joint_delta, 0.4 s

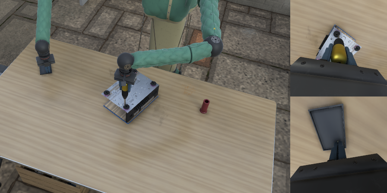R joints 89 67 -118 88 -90 61 162, 745 -612 16, 0 0 -100, -63 78 0, 2. L joints 85 20 -84 76 -96 94 -124, 912 0 266, 0 1 -100, 1 -100 -1, 37. Torso joints 705. Base. Camera 1972 364 1554, -62 -15 -77, -31 95 7

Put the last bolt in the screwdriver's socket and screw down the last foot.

R500500500500500500500503 L497502500502499496500465 B500500500
